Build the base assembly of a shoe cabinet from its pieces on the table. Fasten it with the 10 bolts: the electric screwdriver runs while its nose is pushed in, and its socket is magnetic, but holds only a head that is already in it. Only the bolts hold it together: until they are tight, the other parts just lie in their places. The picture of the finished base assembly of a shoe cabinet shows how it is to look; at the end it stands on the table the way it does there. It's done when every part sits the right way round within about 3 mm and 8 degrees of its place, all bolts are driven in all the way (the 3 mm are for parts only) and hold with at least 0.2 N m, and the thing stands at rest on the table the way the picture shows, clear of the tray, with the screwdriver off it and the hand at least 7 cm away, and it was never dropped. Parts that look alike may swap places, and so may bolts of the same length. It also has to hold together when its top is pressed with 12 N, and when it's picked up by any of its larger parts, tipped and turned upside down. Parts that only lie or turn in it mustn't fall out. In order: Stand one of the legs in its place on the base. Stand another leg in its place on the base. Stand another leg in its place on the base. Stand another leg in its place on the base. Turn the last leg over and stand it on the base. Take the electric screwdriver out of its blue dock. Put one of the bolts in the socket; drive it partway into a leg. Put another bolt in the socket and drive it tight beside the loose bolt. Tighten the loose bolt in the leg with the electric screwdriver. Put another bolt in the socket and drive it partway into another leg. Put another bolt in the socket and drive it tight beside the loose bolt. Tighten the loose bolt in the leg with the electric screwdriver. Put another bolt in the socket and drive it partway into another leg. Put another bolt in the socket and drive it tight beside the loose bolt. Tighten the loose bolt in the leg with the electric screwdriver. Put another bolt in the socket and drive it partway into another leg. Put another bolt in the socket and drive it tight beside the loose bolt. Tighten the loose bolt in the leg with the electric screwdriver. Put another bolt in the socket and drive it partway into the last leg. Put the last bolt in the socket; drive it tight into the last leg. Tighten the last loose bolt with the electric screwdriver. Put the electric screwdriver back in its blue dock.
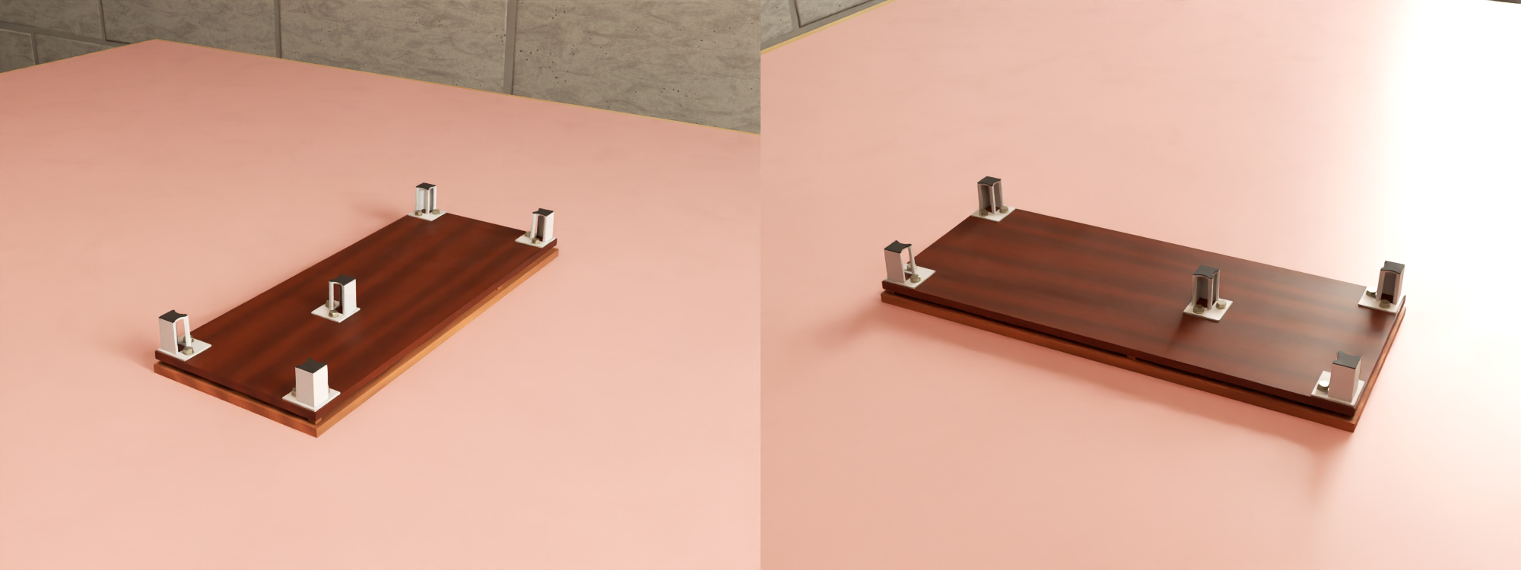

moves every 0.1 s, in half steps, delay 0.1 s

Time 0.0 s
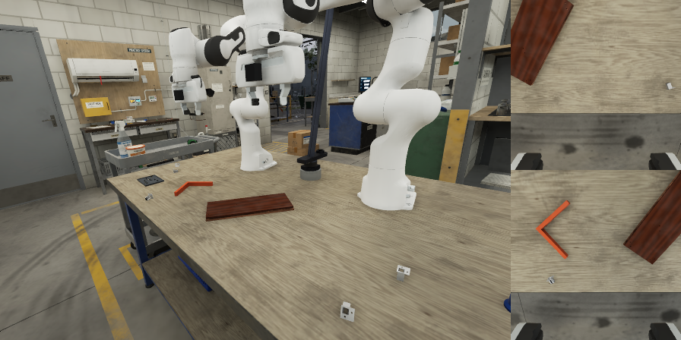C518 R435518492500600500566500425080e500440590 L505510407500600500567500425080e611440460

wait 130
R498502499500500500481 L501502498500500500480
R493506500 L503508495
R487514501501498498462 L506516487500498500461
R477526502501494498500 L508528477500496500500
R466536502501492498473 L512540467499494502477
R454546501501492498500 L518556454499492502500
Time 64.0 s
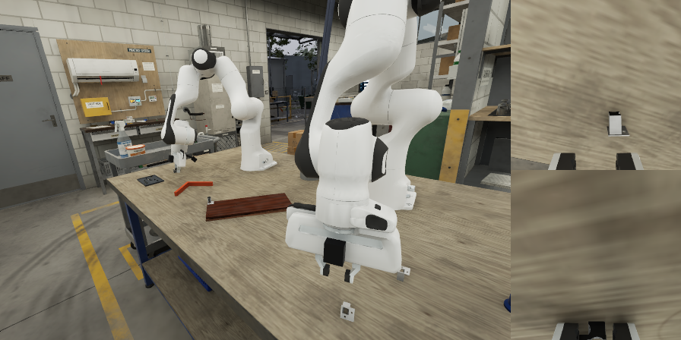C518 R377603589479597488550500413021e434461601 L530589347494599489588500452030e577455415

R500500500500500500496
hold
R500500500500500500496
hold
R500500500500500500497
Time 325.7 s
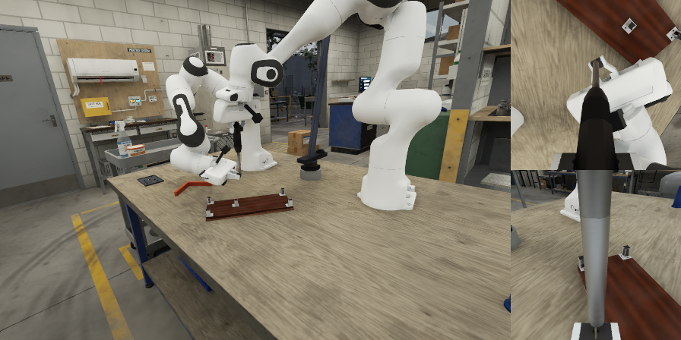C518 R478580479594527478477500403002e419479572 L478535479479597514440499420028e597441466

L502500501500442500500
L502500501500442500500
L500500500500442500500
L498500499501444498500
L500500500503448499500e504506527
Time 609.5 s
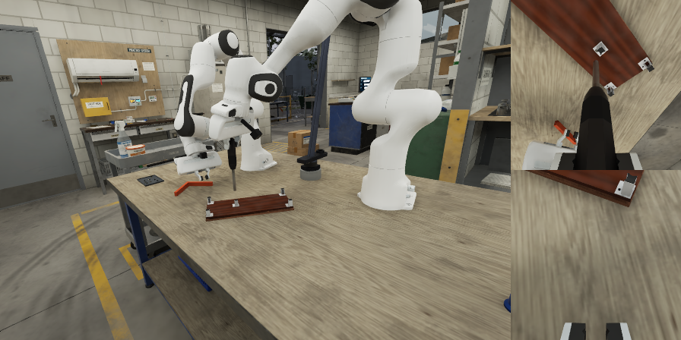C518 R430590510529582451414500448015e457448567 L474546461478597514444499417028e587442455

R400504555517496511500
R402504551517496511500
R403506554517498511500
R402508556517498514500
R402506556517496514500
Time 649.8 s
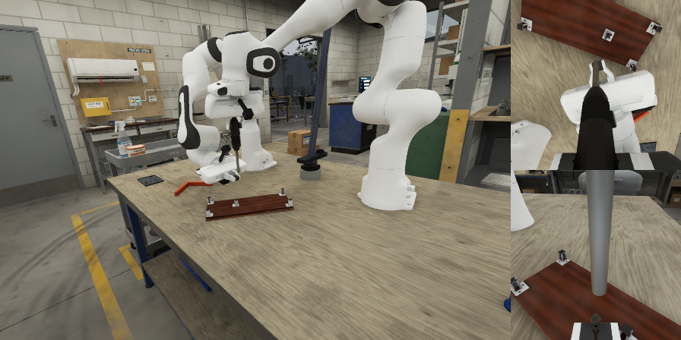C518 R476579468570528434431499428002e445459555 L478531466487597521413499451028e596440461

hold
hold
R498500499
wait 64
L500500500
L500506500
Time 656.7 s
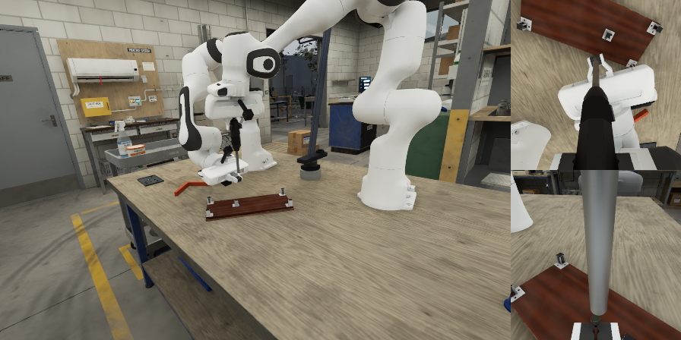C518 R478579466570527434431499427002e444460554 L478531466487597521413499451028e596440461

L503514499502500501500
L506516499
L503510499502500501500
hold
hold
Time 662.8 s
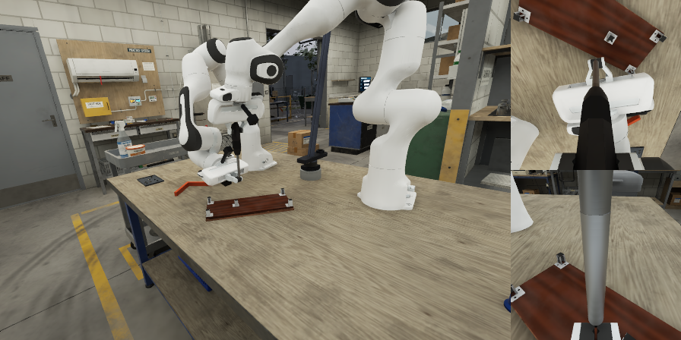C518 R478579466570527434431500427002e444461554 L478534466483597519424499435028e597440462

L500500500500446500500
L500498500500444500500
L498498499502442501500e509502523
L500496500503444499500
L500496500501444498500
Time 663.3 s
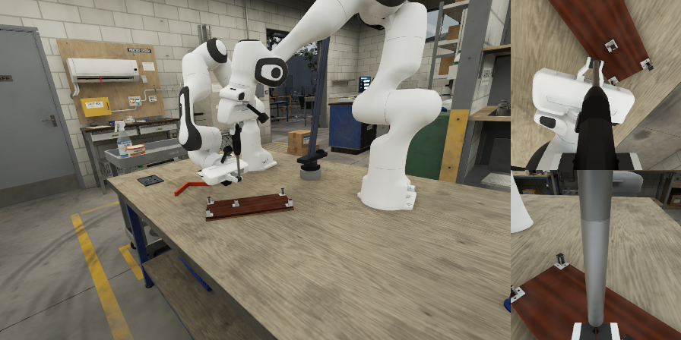C518 R478579466570527434431499427001e444460554 L478535466476597510461500408028e599441466

L500496500500444500500
L500496500500448500500
L502498501503470499500
L502498501500500500500
L500498500500528500500
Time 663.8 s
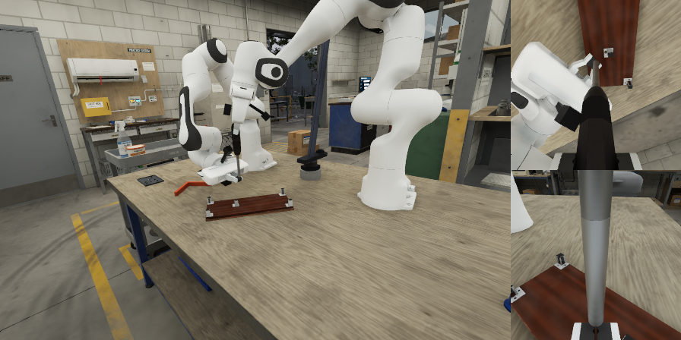C518 R478579466570527434431499427002e444460554 L478535466474597499505501400028e600441471

L499498502500546500500
L500498500501554498500
L500498500500558500500
L500498500500558500500
L500496500500558500500
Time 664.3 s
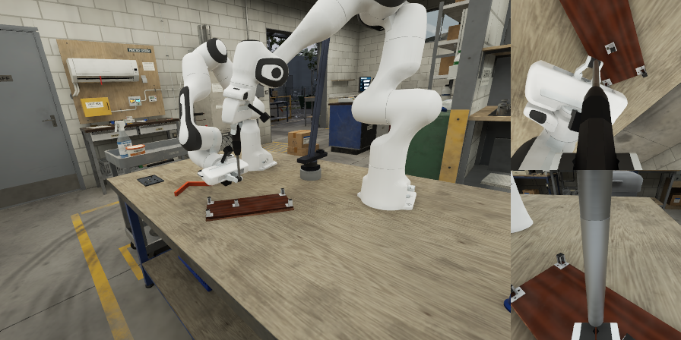C518 R478579466570527434431499427002e444460554 L478535466475597509466500406028e599441466

L500496500500558500500
L500498500500558500500
L500498500499556502500
L500498500499550502500
L500498500500532500500
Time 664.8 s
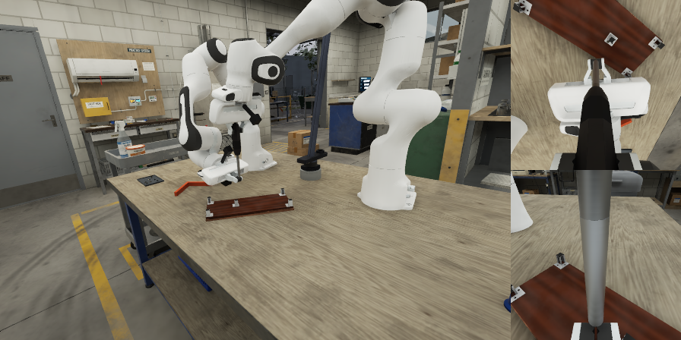C518 R478579466570527434431499427001e444460554 L478535466484597520419499441028e596440461

L500498500
hold
hold
hold
hold
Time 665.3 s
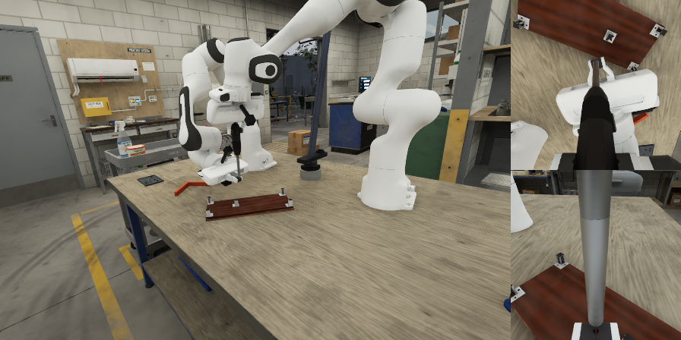C518 R478579466570527434431499427001e444460554 L478535466486597521414499449028e595440460

hold
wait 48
L500496500
R500500500500500500514
R500500500500500500512 L500496500501502503500
hold
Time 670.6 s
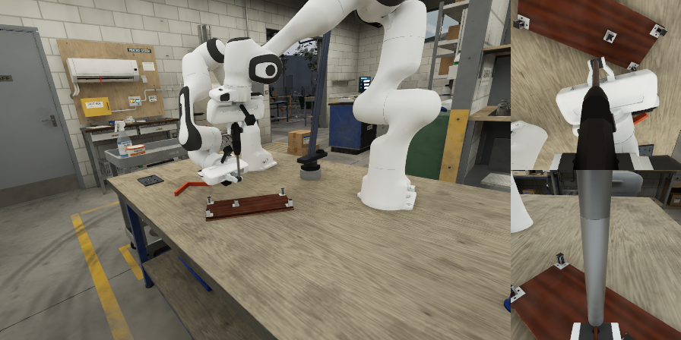C518 R478579466570527434431499427010e444460554 L478534466486597521414499449028e595440460

L500498500500500500500
R499502502 L500498500
R494502506 L500492500
R487504508502502501500 L497490498501498498500
R479508510503510502500 L491494492500494500500
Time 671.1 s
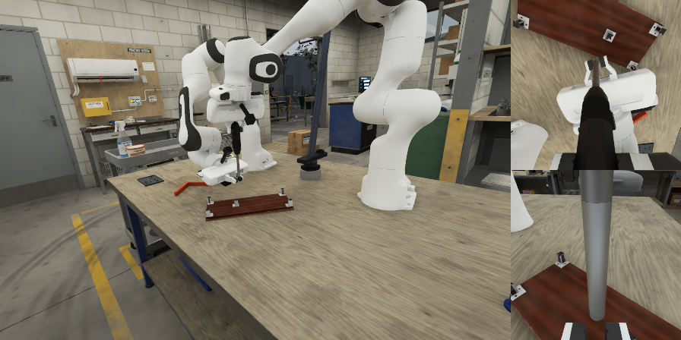C518 R476580467569528433431500428014e444460554 L478533466485597522414499449028e596440460

R473514509507516504500 L484506485500492500500
R463520505511526509500 L479524477500488500500
R458522499516536513500 L474540471499482497500
R456526491520546513500 L472554470499482497500
R458528484523552512500 L472560473498484499500
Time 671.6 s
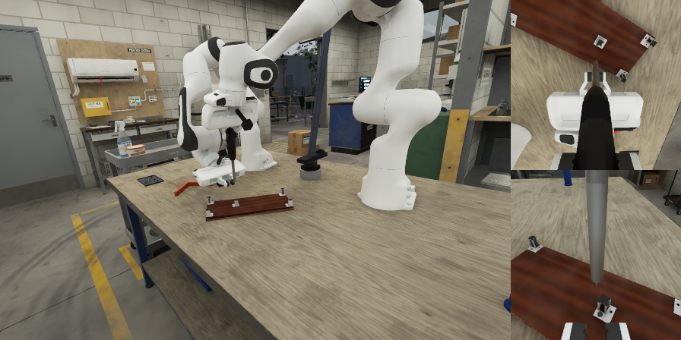C518 R468584468551538423416500445014e445459555 L473539461485597520420500439028e590441456

R465534484522548510500 L481554481500488500500
R472540489521540509500 L489542491500492500500
R478542493516528505500 L495526497
R484536492511518502500 L498516499
R491530496506510502500
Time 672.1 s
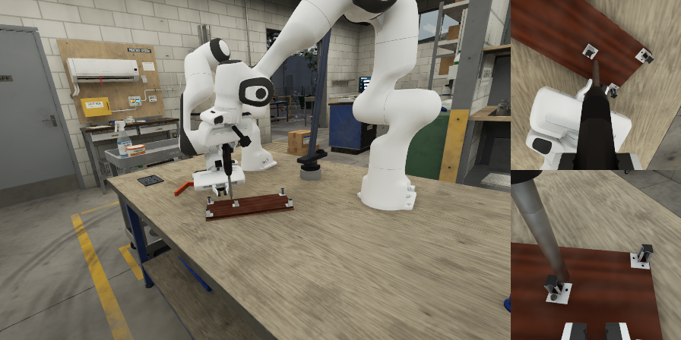C518 R459594464518555418402500478014e446462548 L469551457484597518425500434028e580444448

R497524498
R500516500
R500510500 L500500500
R499506502
R499506502
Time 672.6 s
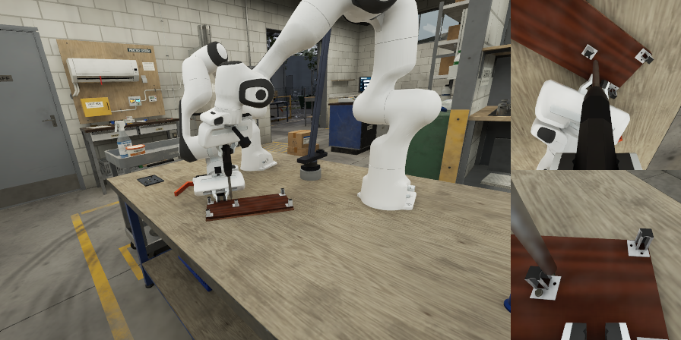C518 R459598464516556419402500480014e445465546 L469551457484597518425500434028e580444448

R500506500
R502508501
R502510501
hold
R502512504
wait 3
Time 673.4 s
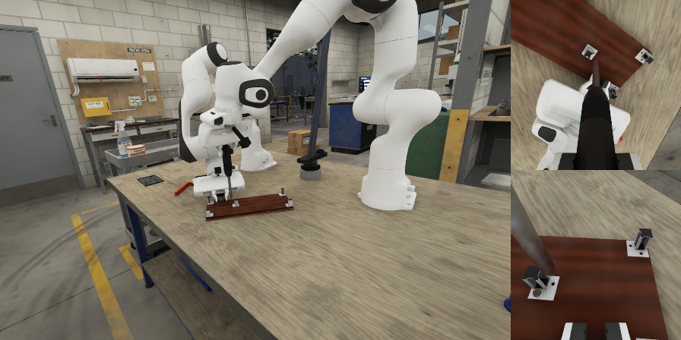C518 R459598464516555418402500480014e444465546 L469551457484597518425500434028e579444448

hold
hold
hold
hold
hold
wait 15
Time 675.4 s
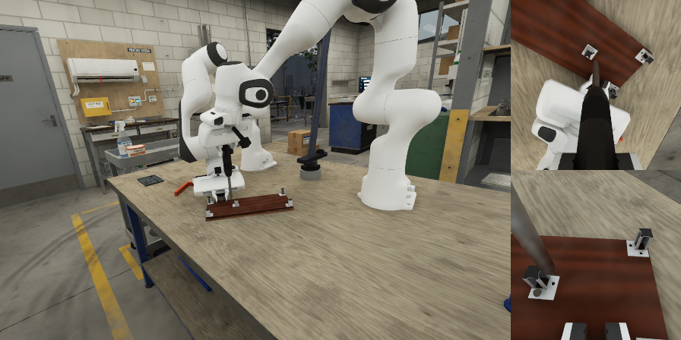C518 R459598464516555418402500480014e444465546 L469551457484597518425500434028e579444448

hold
hold
hold
hold
hold
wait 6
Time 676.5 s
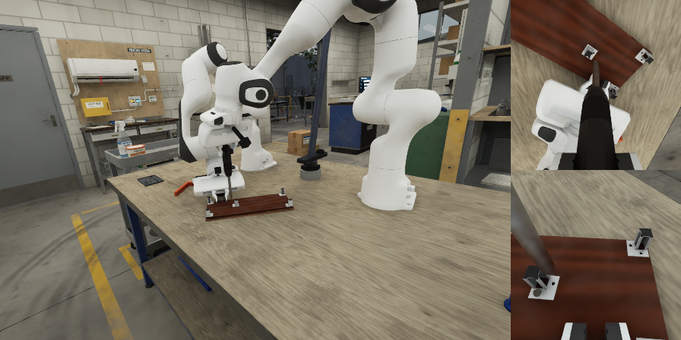C518 R459598464516555418402500480014e444465546 L469551457484597518425500434028e579444448

hold
hold
hold
hold
hold
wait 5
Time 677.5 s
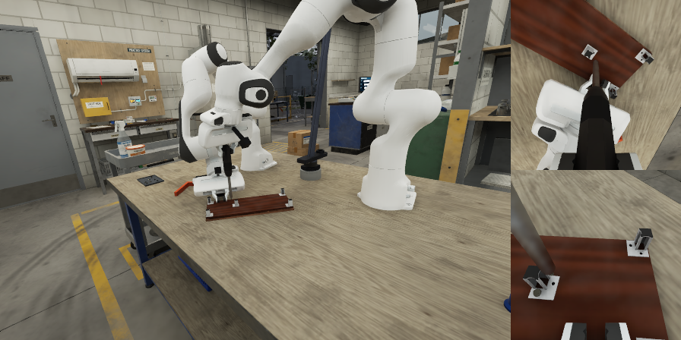C518 R459598464516555418402500480014e444465546 L469551457484597518425500434028e579444448

hold
hold
hold
hold
hold
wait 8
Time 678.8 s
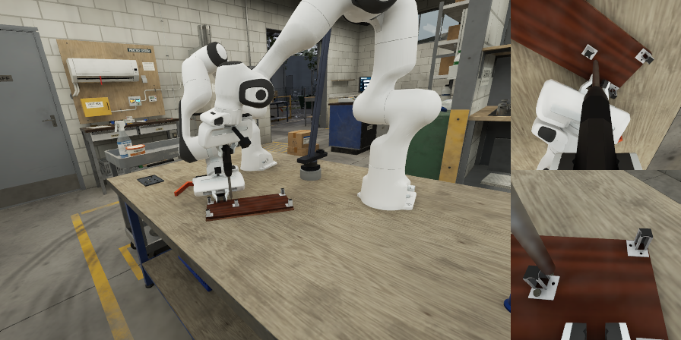C518 R459598464516555418402500480014e444465546 L469551457484597518425500434028e579444448

hold
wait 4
L501500498
L503510499
L504526498501500498500
L506532499502500497500
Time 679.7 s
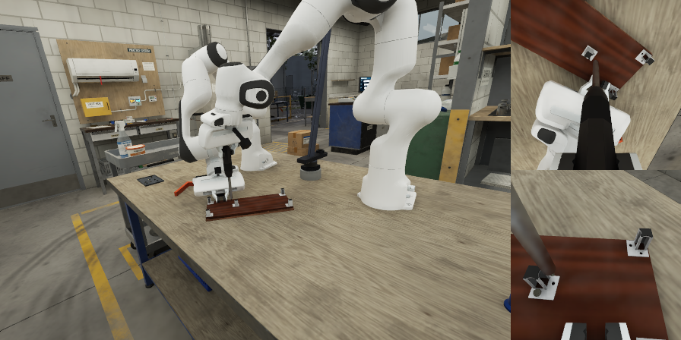C518 R459598464516555418402500480014e444465546 L470553457484597518425500434028e579444447

L503520499
hold
L500500500
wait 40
L500500500
L500504500
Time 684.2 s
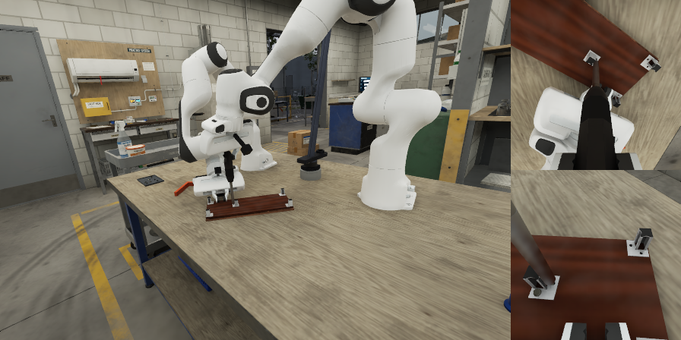C518 R459598464516555418402500480014e444465546 L470557457485597519425501434028e577445445

L500506500
L500506500
L500506500
hold
L500502500
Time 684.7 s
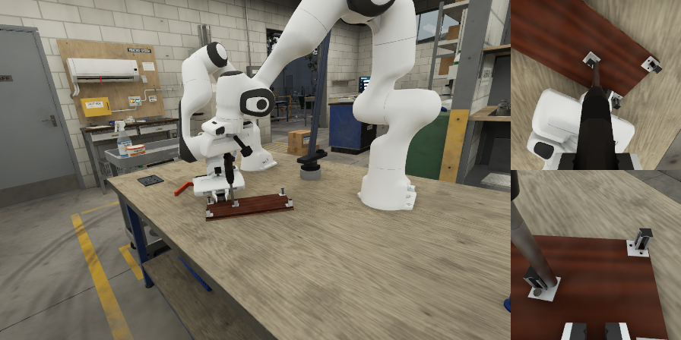C518 R459598464516555418402500480014e444465546 L470558457485597519425501434028e576446445

L500502500
hold
hold
hold
hold
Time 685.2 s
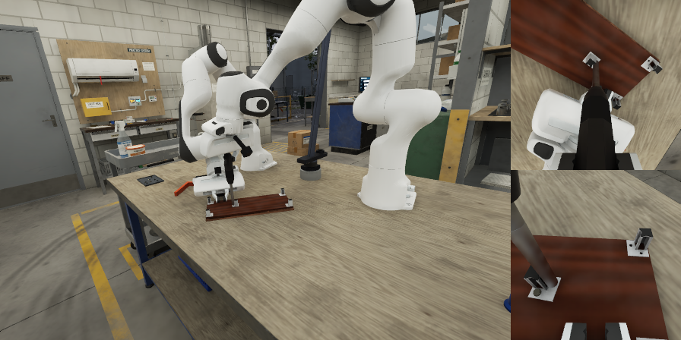C518 R459598464516555418402500480014e444465546 L470558457485597519425501434028e576446445

hold
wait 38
L502498501
L503496502497500501500
L502498501
L500500500
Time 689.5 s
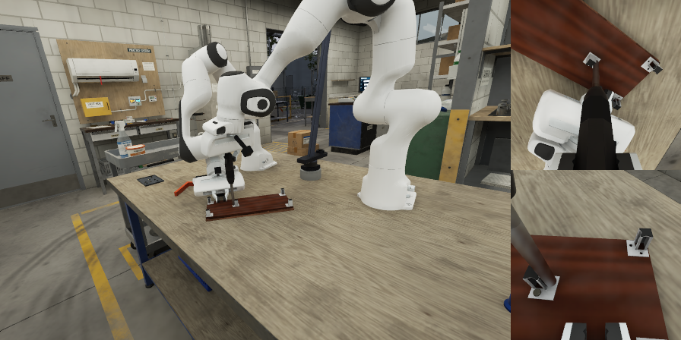C518 R459598464516555418402500480014e444465546 L471558457485597517425500434028e576446445

L498502499
L500502500
L500504500
L500506500
hold
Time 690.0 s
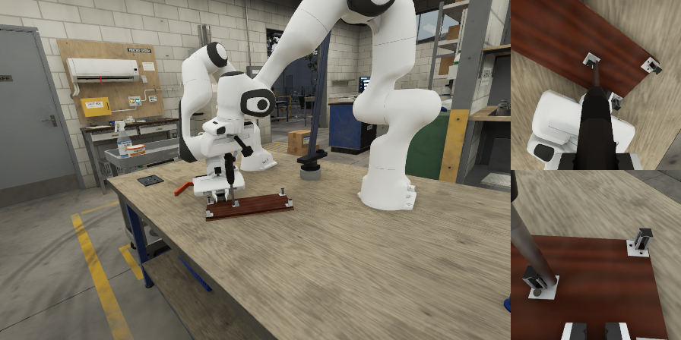C518 R459598464516555418402500480014e444465546 L470559457485597518425500434028e576446445

hold
L500502500
hold
L500504500
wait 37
L502508501
L502510501
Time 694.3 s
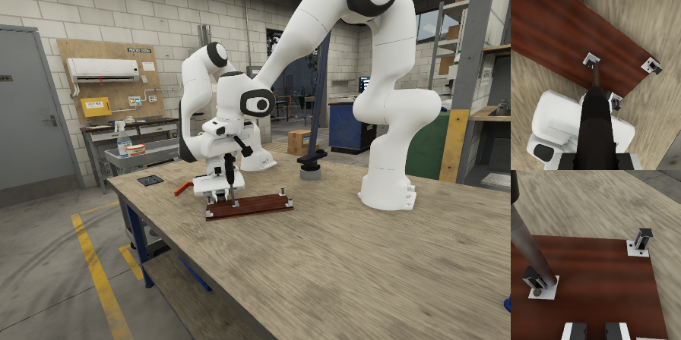C518 R459598464516555418402500480014e444465546 L470559457485597518425500434028e576446445

L500510500
L500510500
hold
hold
L502510501
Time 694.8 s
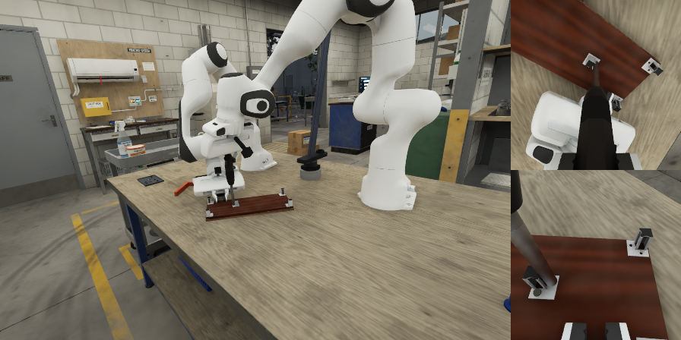C518 R459598464516555418402500480014e444465546 L470559457485597518425500434028e575446445

hold
hold
L500510500502500501500
hold
hold
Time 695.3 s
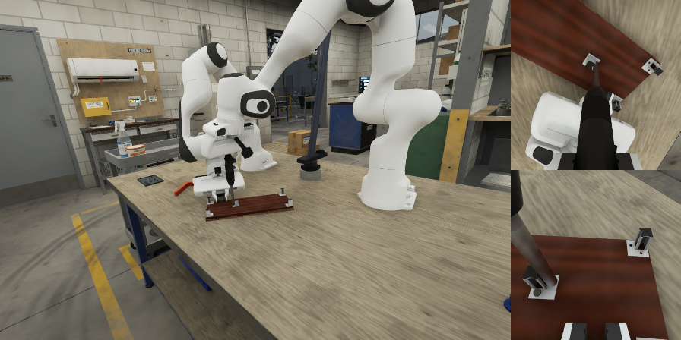C518 R459598464516555418402500480014e444465546 L470560457485597518425500434028e575446445

hold
hold
L502510501
hold
hold
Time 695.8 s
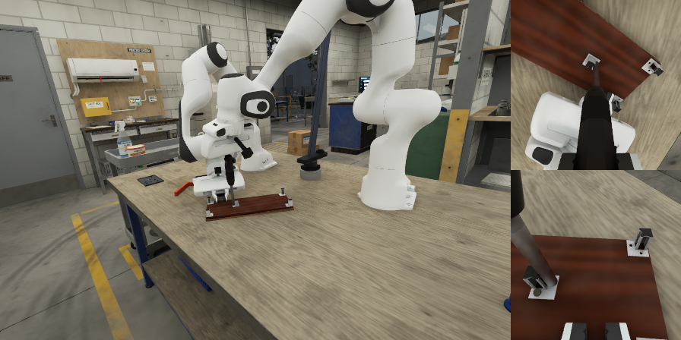C518 R459598464516555418402500480014e444465546 L470560457485597518425500434028e575446445

hold
L499510502
hold
L502512501
L502510501
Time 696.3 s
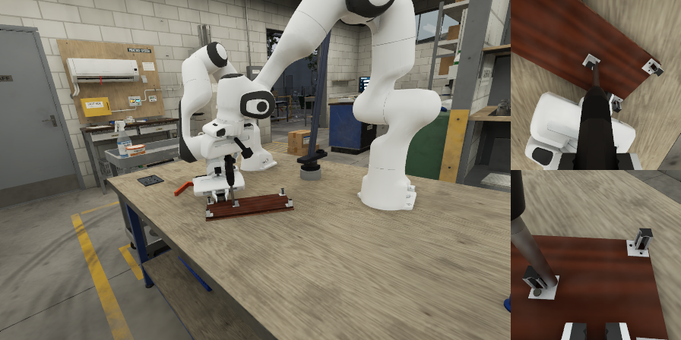C518 R459598464516555418402500480014e444465546 L470560457485597518425500434028e575446444

hold
hold
hold
hold
hold
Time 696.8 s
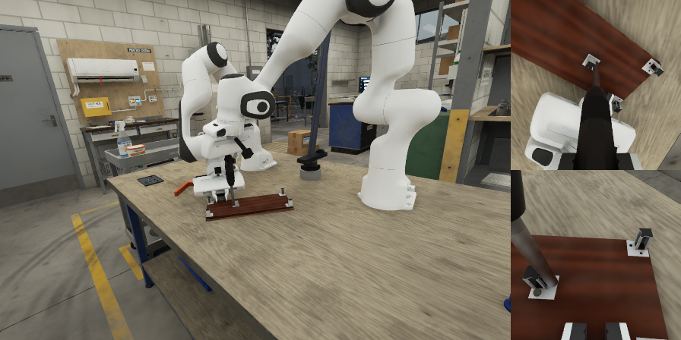C518 R459598464516555418402500480014e444465546 L470560457485597518425500434028e575446444

hold
L500510500
hold
hold
hold
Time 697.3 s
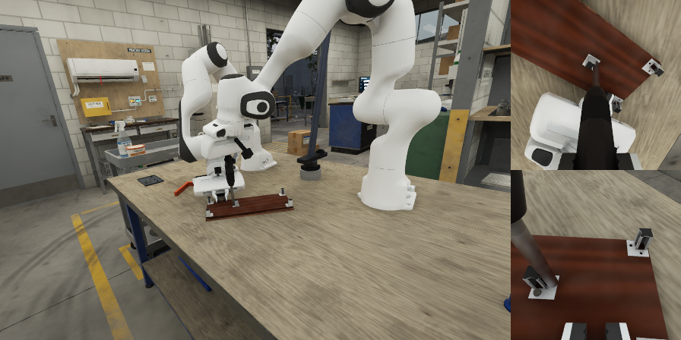C518 R459598464516555418402500480014e444465546 L470560457485597518425501434028e575446444

hold
hold
hold
hold
Le494502506
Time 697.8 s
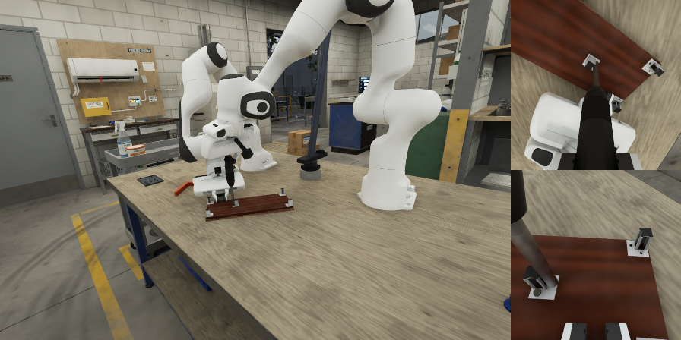C518 R459598464516555418402500480014e444465546 L470560457485597518425500433028e575446444

hold
hold
hold
hold
L501506503
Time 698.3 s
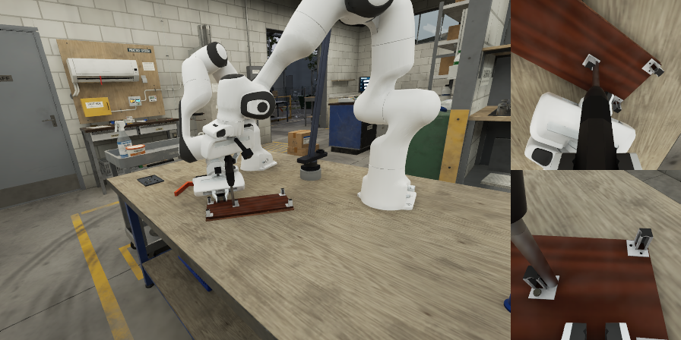C518 R459598464516555418402500480014e444465546 L470560457485597518425501434028e575446445

L502502501
L502496501
L502488501
L502476504
L503464507500500500500
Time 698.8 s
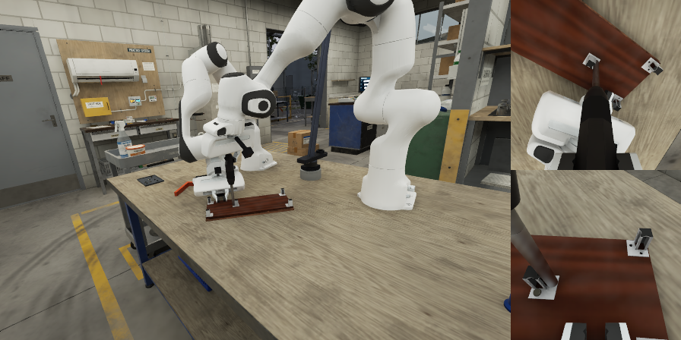C518 R459598464516555418402500480014e444465546 L471558457484597518425500434028e577445447

L507464512
L511476517
L512488518
L507494514
hold
